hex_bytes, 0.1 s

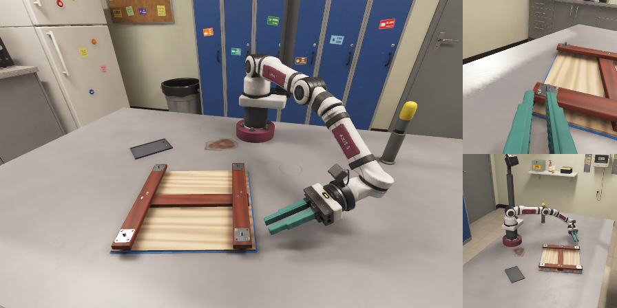R 80 370 313, -93 27 -24, -25 0 97, 14. Camera 434, -1 52 85, 100 2 0

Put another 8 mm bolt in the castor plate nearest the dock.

7F981F8137E97E6810D2C
